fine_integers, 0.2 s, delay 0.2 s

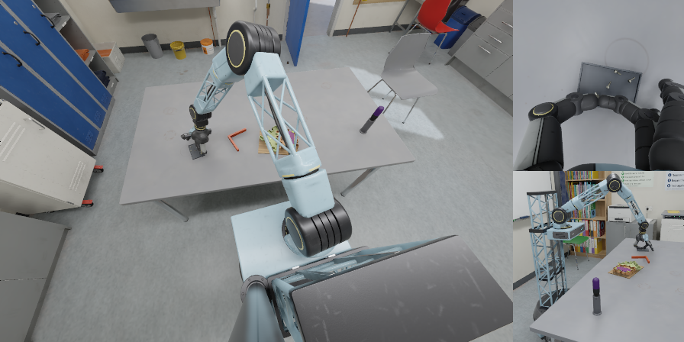R 698 357 21, -5 30 -95, 96 28 3, 0, tips 0 -12 158, 30 107 169, 0 9 160, -30 108 170. Base. Camera 3 186 885, 47 -13 -88, -26 -96 0
69847,35732,2080,-17360,-23229,-3105,0,0,-1247,15766,3034,10740,16935,0,862,15991,-3034,10758,16962,0,0,0

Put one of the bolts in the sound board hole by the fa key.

70440,33072,3211,-16963,-23619,-3265,0,0,-1143,15701,3034,11077,16722,0,662,15891,-3034,11221,16710,1,-1,1
